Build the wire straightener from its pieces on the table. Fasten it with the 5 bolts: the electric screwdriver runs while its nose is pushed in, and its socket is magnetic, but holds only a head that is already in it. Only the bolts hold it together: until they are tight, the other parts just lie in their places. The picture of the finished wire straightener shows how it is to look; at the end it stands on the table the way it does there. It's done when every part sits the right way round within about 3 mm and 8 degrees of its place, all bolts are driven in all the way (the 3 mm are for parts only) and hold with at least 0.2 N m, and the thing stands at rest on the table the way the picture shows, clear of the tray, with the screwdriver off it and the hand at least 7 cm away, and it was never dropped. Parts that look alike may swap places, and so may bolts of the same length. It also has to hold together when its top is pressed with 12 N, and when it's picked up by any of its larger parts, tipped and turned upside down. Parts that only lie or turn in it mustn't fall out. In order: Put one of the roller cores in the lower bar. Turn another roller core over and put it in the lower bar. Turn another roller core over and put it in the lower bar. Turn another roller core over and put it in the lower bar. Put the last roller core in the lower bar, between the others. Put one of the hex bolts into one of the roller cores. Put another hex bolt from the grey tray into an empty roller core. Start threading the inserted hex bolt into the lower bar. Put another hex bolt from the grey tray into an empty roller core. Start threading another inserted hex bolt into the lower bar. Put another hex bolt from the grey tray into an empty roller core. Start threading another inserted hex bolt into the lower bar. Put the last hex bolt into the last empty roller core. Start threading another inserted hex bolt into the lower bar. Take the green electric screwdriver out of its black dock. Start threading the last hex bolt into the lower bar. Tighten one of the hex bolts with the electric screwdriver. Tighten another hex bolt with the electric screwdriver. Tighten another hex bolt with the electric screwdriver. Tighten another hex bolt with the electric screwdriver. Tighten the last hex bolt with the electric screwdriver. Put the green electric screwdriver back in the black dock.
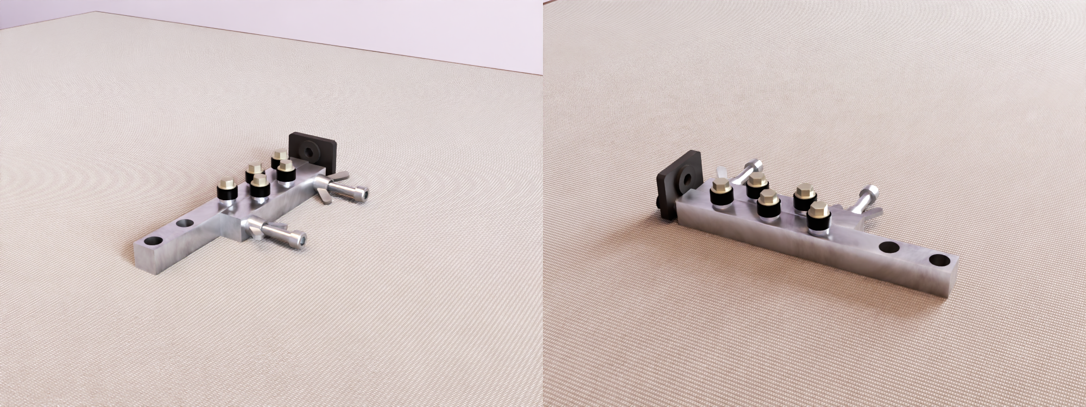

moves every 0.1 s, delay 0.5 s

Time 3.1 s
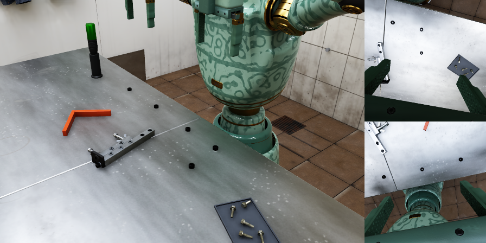C531 R466578534501600501439500579110e436529599 L520572460500600500561500421110e587534439

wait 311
B501503500
B503513500
R501500499 L501500499 B506528500
B509540500
B510546500
B510544500
B508534500
B505520500
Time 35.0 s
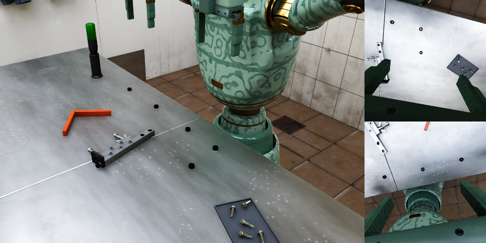C531 R468578532501600501439500579110e438529594 L521572457500600499561500421110e589534434

hold
hold
hold
hold
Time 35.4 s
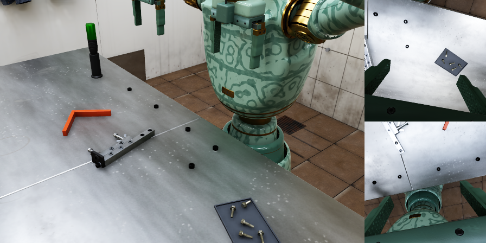C531 R476578513501600501439499579110e446529577 L530572439500600500561500421110e597534417

hold
hold
hold
hold
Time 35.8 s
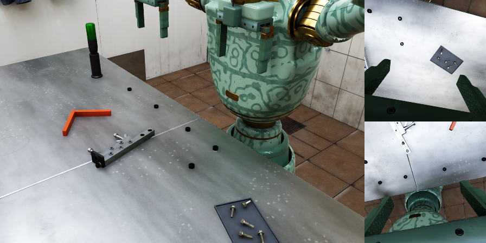C531 R477578511501600501439500579110e447529575 L530572437500600500561500421110e598534416

hold
hold
hold
hold
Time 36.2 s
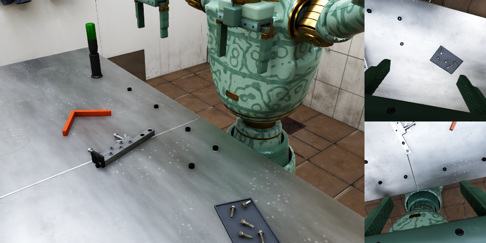C531 R477578510501600501439500579110e447529575 L531572436500600500561500421110e598534416

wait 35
L500500501
L498505502500502500500
L496512503500504500500
L492524505500506500500
L489534508500509500500
L485542510500511500500
L483547511500513501500
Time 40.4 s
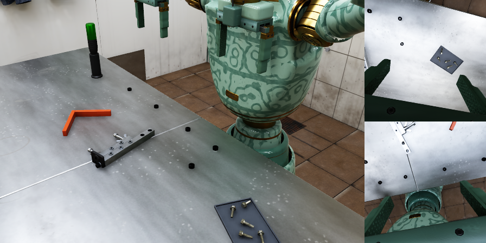C531 R477578510501600501439500579110e447529575 L530573437500600500560500420110e597535416

L482550510500514501500
L482551510500514501476
L482551510500514501500
L482551511500514501467
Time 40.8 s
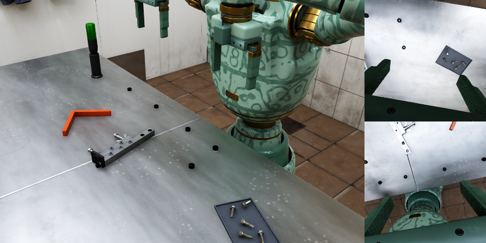C531 R477578510501600501439500579110e447529575 L525587439501600500550500413110e592541413

L482551511500514501500
L482550511500514501472
L485549511500513501500
L488546510500511501500
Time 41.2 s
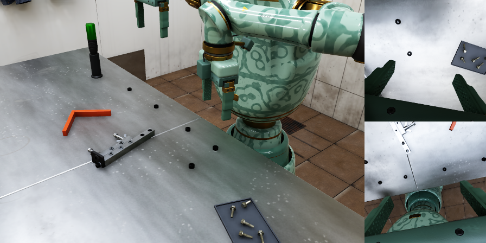C531 R477578510501600501439500579110e447529575 L518609444501600500531500405086e582553411

L491539507500508501500
L493530505500505501500
L496520503
L499511501
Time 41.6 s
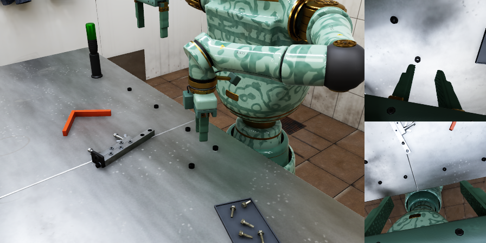C531 R477578510501600501439500579110e447529575 L510631448501600500511500401034e572567411

L500504500
L500501500
hold
hold
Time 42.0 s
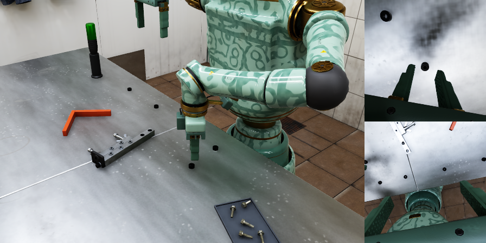C531 R477578510501600501439500579110e447529575 L507644451501600501503501400034e568576413

hold
hold
hold
hold
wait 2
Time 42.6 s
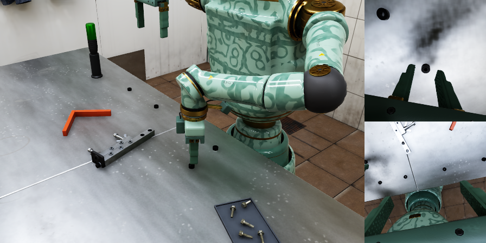C531 R477578510501600501439500579110e447529575 L507646450500600500503500400034e568577414

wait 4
L500501500499500500500
L500504499499500500492
L500508499
L500510500
L500511500
L500510500
L500507500
L500504500
hold
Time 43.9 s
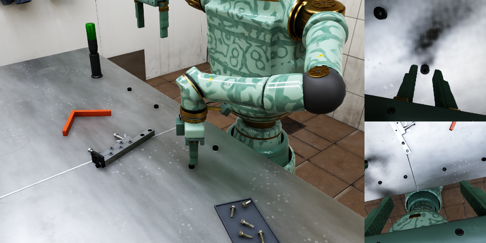C531 R477578510501600501439500579110e447529575 L507648450500600500503500400026e567578414

L501500500
L501500500500500500485
hold
hold
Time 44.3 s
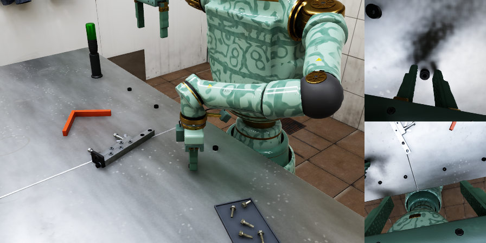C531 R477578510501600501439500579110e447529575 L507652450500600500503500400026e567581414

hold
hold
hold
hold
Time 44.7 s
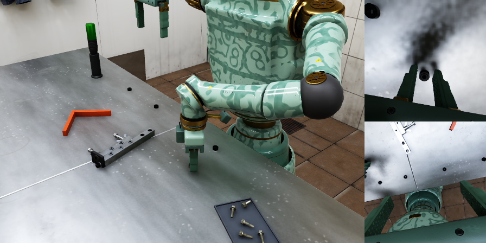C531 R477578510501600501439500579110e447529575 L507653450500600500503500400016e567581414

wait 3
L500499501
L500496501
L500493500
L499489500
L498484501500501500500
L492480505500504500500
L485478509500507500500
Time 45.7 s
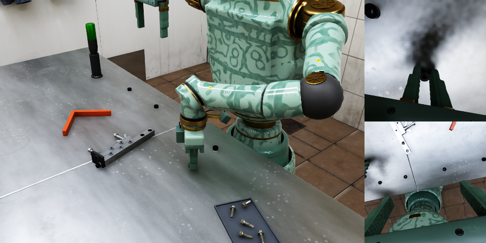C531 R477578510501600501439500579110e446529575 L507652450500600500503500400016e567580414

L475478512500511500500
L466479516500515500500
L460482519500518500500
L457484521499519500500
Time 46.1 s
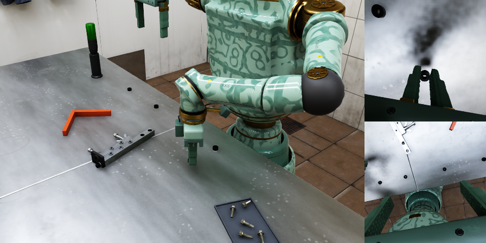C531 R477578510501600501439500579110e447529575 L505646451500600500501500400016e566577414

L456490523499520501500
L455495524500520501500
L456503522500519501500
L460507520500518501500
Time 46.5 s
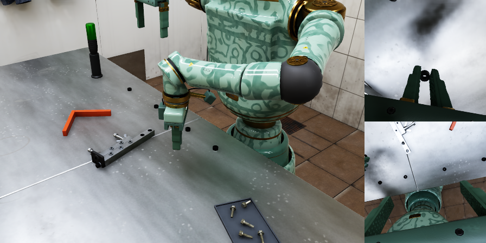C531 R477578510501600501439499579110e447529575 L491637457501600500480500402016e552573420

L469510516500514501500
L478510510500510502500
L488509506500506501500
L495507503
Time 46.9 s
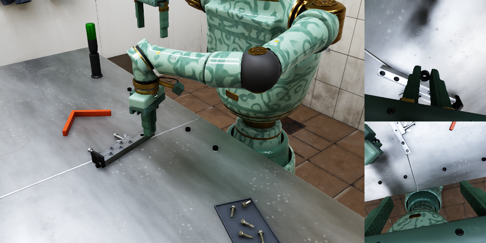C531 R477578510501600501439499579110e447529575 L472635466501600500452500412016e535574433

hold
hold
hold
L501500500
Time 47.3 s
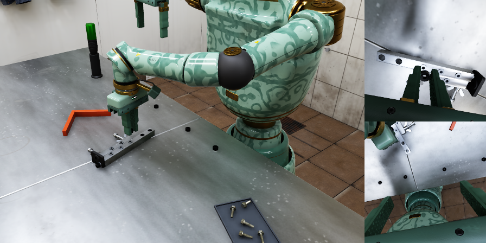C531 R477578510501600501439500579110e447529575 L462639471501600500438501421016e527578442

hold
hold
hold
hold
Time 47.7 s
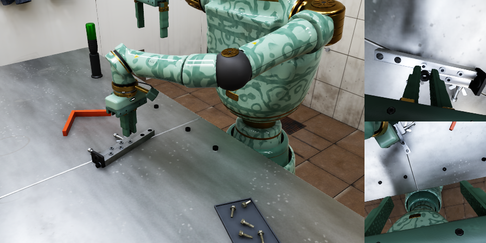C531 R477578510501600501439500579110e447529575 L462640472500600500438500421016e527579443

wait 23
L500500500
L501502500
L501504501500500501500
L501507501
L501510502
L501511502
L501510501
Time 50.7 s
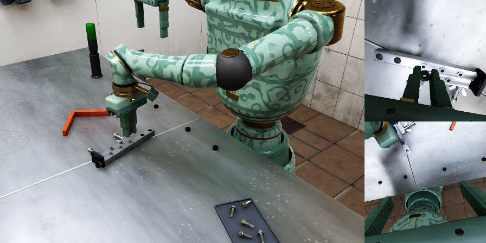C531 R477578510501600501439500579110e447529575 L462641472501600500438500421016e527579443

L500507500
L500505500
hold
L501501500
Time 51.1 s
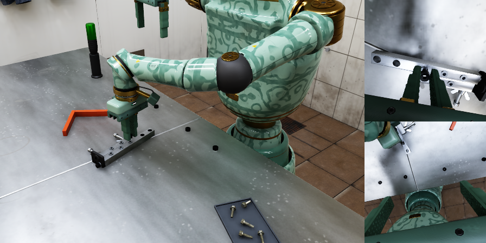C531 R477578510501600501439500579110e447529575 L462645472500600500438500421016e528581443

hold
hold
hold
hold
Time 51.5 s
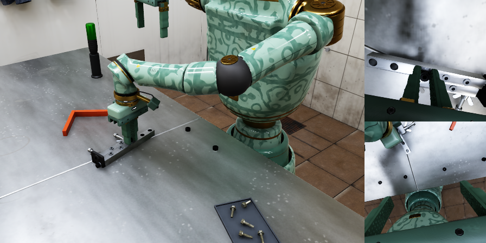C531 R477578510501600501439500579110e447529575 L462647472500600500438500421016e528583444

hold
hold
hold
hold
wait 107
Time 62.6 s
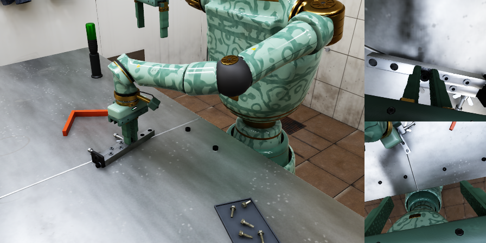C531 R477578511501600501439500579110e447529575 L462647472500600500438500421016e528583444

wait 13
L501501500500500500515
L501501500500500500506
L500500500
R499503503500502500500 L500497501
R498507507500505500500 L500493501
R494514514500511500500 L501488501500499500500
R490521521500516500500 L501484500499498499500
R487528528500521500500 L502482500499493499500
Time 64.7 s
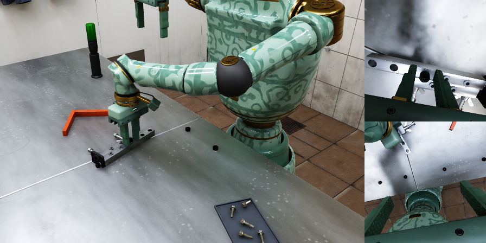C531 R477578510501600501439500579110e446529575 L462648472500600500438500421022e528583444

R484533533500524500500 L503483501499486498500
R484535535500526500500 L505486500499477497500
R484536535500526500500 L507489500498470495500
R483535535500526500500 L509491499498466494500
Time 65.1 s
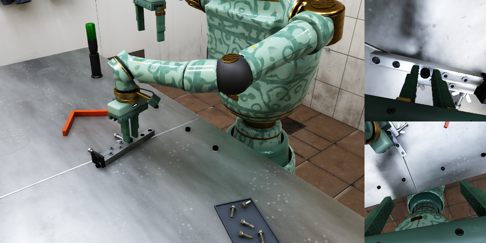C531 R475584516501600501451500587110e444534581 L462643472500600500440500420022e528580443

R482534534501526500480 L509492498499464494500
R482534535501526501500 L509493498500463494500
R481535535500526501475 L509493498501463494500
R482535535500526500500 L509493499501464495500
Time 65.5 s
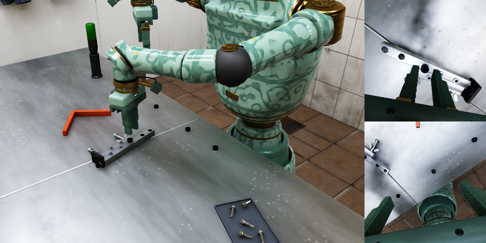C531 R467599530501600500487500599110e442545598 L464637472505600498468500405022e527574443

R483535534501526500484 L509493499502464495500
R483535534501527501500 L509493499503464495500
R483535534500526501480 L508493499504463495500
R485534531500523501500 L508493500505463495500
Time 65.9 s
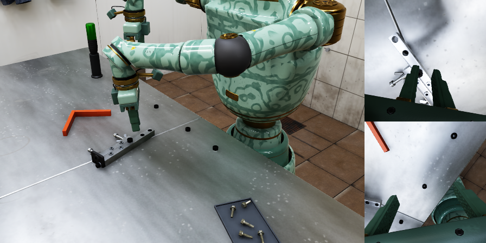C531 R459614545501600500526500596071e446556617 L468634472513599503522500402022e526569442

R487532527500520501500 L509494500505464496500
R491528519500515500500 L509494499507466496500
R495524513500509500500 L509494499510469496500
R498517507500505500500 L508494499514473496500
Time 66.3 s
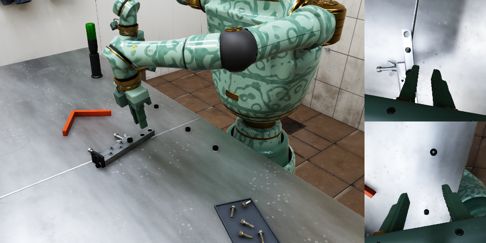C531 R451630560501600500562499579035e455564632 L471631471516598514569499428022e529565438

R500510502 L508494499518477497500
R501504500 L509494498521481498500
L509494498523483499500
L509495499524484500500e533529482
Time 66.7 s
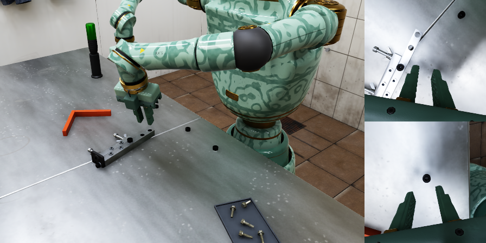C531 R447643569501600500578499563035e459567637 L475629471510594531596499471022e536563431

L509495499525484502504e537536484
L509494499525484504500e541542488
L509494499524484505500e543543493
L509495499523484507500e544546499
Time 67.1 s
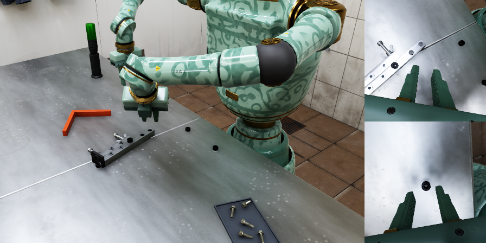C531 R447646570501600500579499561035e459567637 L478626471499581559600500502022e548569422

R500500500 L509495499523484508500e545549506
L509495499523484510500e545550514
L509495499522484511500e543550521
L506496502519485511500e535547526
